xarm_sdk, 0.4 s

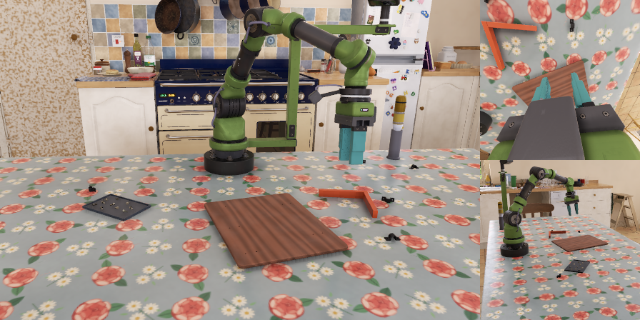R 448 244 172, 13 -3 -99, 99 7 13, 44. Camera 1259 -83 433, -95 9 -31, 9 100 1
arm.set_servo_cartesian([448.3, 244.1, 171.6, 172.4, 2.0, 93.7])
arm.set_gripper_position(395)

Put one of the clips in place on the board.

arm.set_servo_cartesian([482.6, 284.2, 123.1, 172.4, 8.8, 132.1])
